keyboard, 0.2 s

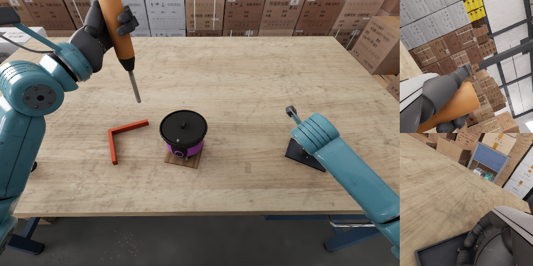R 335 494 340, -2 96 28, 100 -1 9, 2, tips 17 35 107, 18 60 108, 6 43 74. L -97 125 385, 93 -32 19, 15 -15 -98, 0, tips 65 -96 78, 20 -28 80, 5 -27 68. Base. Head 0 50. Camera 501, 0 77 64, 100 0 0

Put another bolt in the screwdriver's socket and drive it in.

R> d1 f4 w1 e1 x1
